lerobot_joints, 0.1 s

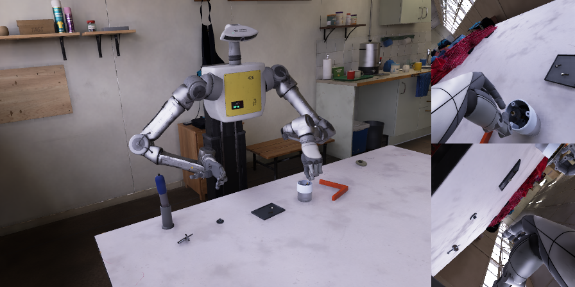R joints -16 51 -41 124 -67 -67 10, 430 -391 888, 57 -82 -1, 82 57 -10, 104, tips 9 -10 133, 25 109 136, 6 112 135, -11 113 132. L joints 37 23 -53 112 17 -85 50, 594 9 855, 0 0 -100, -94 34 0, 0, tips 18 -39 123, 19 -63 124, 7 -47 80, -11 -43 71. Torso joints 727. Base. Camera 1564 -898 1427, -86 43 -29, 46 88 -7
{"right_j1.pos": -15.5, "right_j2.pos": 51.1, "right_j3.pos": -41.4, "right_j4.pos": 123.6, "right_j5.pos": -67.3, "right_j6.pos": -66.5, "right_j7.pos": 9.7, "right_grip.pos": 100, "right_thumb_x.pos": 8.7, "right_thumb_y.pos": -10.1, "right_thumb_z.pos": 133.0, "right_index_x.pos": 24.8, "right_index_y.pos": 109.2, "right_index_z.pos": 135.9, "right_middle_x.pos": 6.4, "right_middle_y.pos": 112.4, "right_middle_z.pos": 135.3, "right_ring_x.pos": -11.1, "right_ring_y.pos": 112.8, "right_ring_z.pos": 131.6, "left_j1.pos": 37.3, "left_j2.pos": 22.7, "left_j3.pos": -52.6, "left_j4.pos": 111.8, "left_j5.pos": 17.2, "left_j6.pos": -85.4, "left_j7.pos": 49.6, "left_grip.pos": 0, "left_thumb_x.pos": 17.7, "left_thumb_y.pos": -38.7, "left_thumb_z.pos": 122.5, "left_index_x.pos": 18.6, "left_index_y.pos": -63.4, "left_index_z.pos": 123.8, "left_middle_x.pos": 7.2, "left_middle_y.pos": -46.6, "left_middle_z.pos": 79.8, "left_ring_x.pos": -10.8, "left_ring_y.pos": -43.2, "left_ring_z.pos": 71.5, "t1.pos": 727.3, "forward.pos": 0.0, "left.pos": 0.0, "turn_left.pos": 0.0}

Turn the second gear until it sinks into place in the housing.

{"right_j1.pos": -15.5, "right_j2.pos": 51.1, "right_j3.pos": -41.4, "right_j4.pos": 123.6, "right_j5.pos": -67.4, "right_j6.pos": -66.5, "right_j7.pos": 9.6, "right_grip.pos": 100, "right_thumb_x.pos": 8.8, "right_thumb_y.pos": -10.2, "right_thumb_z.pos": 133.2, "right_index_x.pos": 24.6, "right_index_y.pos": 111.8, "right_index_z.pos": 134.5, "right_middle_x.pos": 6.2, "right_middle_y.pos": 112.4, "right_middle_z.pos": 135.6, "right_ring_x.pos": -11.2, "right_ring_y.pos": 113.0, "right_ring_z.pos": 131.5, "left_j1.pos": 37.1, "left_j2.pos": 22.2, "left_j3.pos": -53.1, "left_j4.pos": 111.3, "left_j5.pos": 16.4, "left_j6.pos": -85.2, "left_j7.pos": 49.9, "left_grip.pos": 0, "left_thumb_x.pos": 17.8, "left_thumb_y.pos": -39.2, "left_thumb_z.pos": 122.6, "left_index_x.pos": 18.6, "left_index_y.pos": -62.4, "left_index_z.pos": 123.9, "left_middle_x.pos": 7.2, "left_middle_y.pos": -46.8, "left_middle_z.pos": 80.0, "left_ring_x.pos": -10.8, "left_ring_y.pos": -43.0, "left_ring_z.pos": 71.2, "t1.pos": 727.4, "forward.pos": 0.1, "left.pos": 0.0, "turn_left.pos": 0.0}
